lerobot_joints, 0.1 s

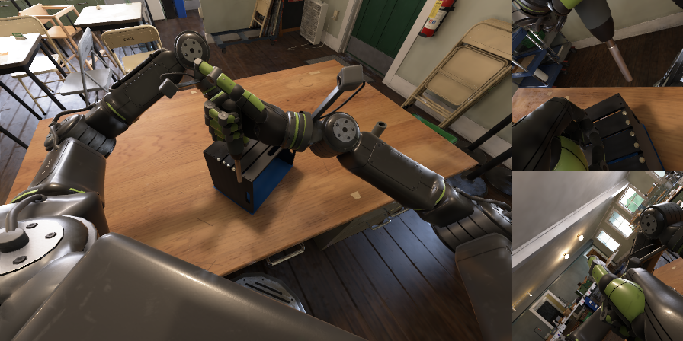R joints 65 16 -68 111 138 -24 25, 252 176 431, -84 54 9, 55 82 17, 0, tips 64 95 80, 22 34 63, 5 32 58, -12 29 54, -28 42 70. L joints 63 52 -47 103 106 -95 -46, 406 207 234, -6 8 -100, 12 99 7, 0, tips 18 -39 106, 20 -51 108, 7 -43 67, -10 -41 60, -21 -40 54. Torso joints 405. Base. Camera 92 27 605, 56 20 -81, 35 -94 0
{"right_j1.pos": 65.4, "right_j2.pos": 15.6, "right_j3.pos": -68.3, "right_j4.pos": 111.4, "right_j5.pos": 138.4, "right_j6.pos": -24.1, "right_j7.pos": 24.7, "right_grip.pos": 0, "right_thumb_x.pos": 64.4, "right_thumb_y.pos": 95.0, "right_thumb_z.pos": 80.0, "right_index_x.pos": 21.7, "right_index_y.pos": 34.1, "right_index_z.pos": 62.6, "right_middle_x.pos": 5.5, "right_middle_y.pos": 31.7, "right_middle_z.pos": 57.9, "right_ring_x.pos": -11.5, "right_ring_y.pos": 28.7, "right_ring_z.pos": 53.7, "right_little_x.pos": -28.3, "right_little_y.pos": 42.2, "right_little_z.pos": 70.1, "left_j1.pos": 63.1, "left_j2.pos": 51.9, "left_j3.pos": -46.8, "left_j4.pos": 103.3, "left_j5.pos": 106.2, "left_j6.pos": -95.2, "left_j7.pos": -45.5, "left_grip.pos": 0, "left_thumb_x.pos": 17.9, "left_thumb_y.pos": -39.1, "left_thumb_z.pos": 106.3, "left_index_x.pos": 19.7, "left_index_y.pos": -51.3, "left_index_z.pos": 108.0, "left_middle_x.pos": 6.7, "left_middle_y.pos": -43.5, "left_middle_z.pos": 67.4, "left_ring_x.pos": -9.7, "left_ring_y.pos": -41.5, "left_ring_z.pos": 60.1, "left_little_x.pos": -21.5, "left_little_y.pos": -40.1, "left_little_z.pos": 54.5, "t1.pos": 405.1, "forward.pos": 0.0, "left.pos": 0.0, "turn_left.pos": 0.0}

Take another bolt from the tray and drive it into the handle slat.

{"right_j1.pos": 65.6, "right_j2.pos": 15.7, "right_j3.pos": -68.3, "right_j4.pos": 111.3, "right_j5.pos": 138.3, "right_j6.pos": -24.2, "right_j7.pos": 24.8, "right_grip.pos": 0, "right_thumb_x.pos": 63.9, "right_thumb_y.pos": 95.2, "right_thumb_z.pos": 80.0, "right_index_x.pos": 21.7, "right_index_y.pos": 35.7, "right_index_z.pos": 61.7, "right_middle_x.pos": 5.4, "right_middle_y.pos": 35.3, "right_middle_z.pos": 56.1, "right_ring_x.pos": -12.0, "right_ring_y.pos": 31.8, "right_ring_z.pos": 49.9, "right_little_x.pos": -28.3, "right_little_y.pos": 42.2, "right_little_z.pos": 68.5, "left_j1.pos": 60.7, "left_j2.pos": 50.5, "left_j3.pos": -46.0, "left_j4.pos": 104.4, "left_j5.pos": 107.8, "left_j6.pos": -94.0, "left_j7.pos": -52.8, "left_grip.pos": 0, "left_thumb_x.pos": 18.5, "left_thumb_y.pos": -41.1, "left_thumb_z.pos": 105.4, "left_index_x.pos": 19.2, "left_index_y.pos": -49.1, "left_index_z.pos": 106.7, "left_middle_x.pos": 6.6, "left_middle_y.pos": -43.4, "left_middle_z.pos": 68.1, "left_ring_x.pos": -9.7, "left_ring_y.pos": -41.3, "left_ring_z.pos": 60.4, "left_little_x.pos": -21.3, "left_little_y.pos": -40.1, "left_little_z.pos": 55.2, "t1.pos": 405.1, "forward.pos": 0.1, "left.pos": -0.1, "turn_left.pos": 0.0}
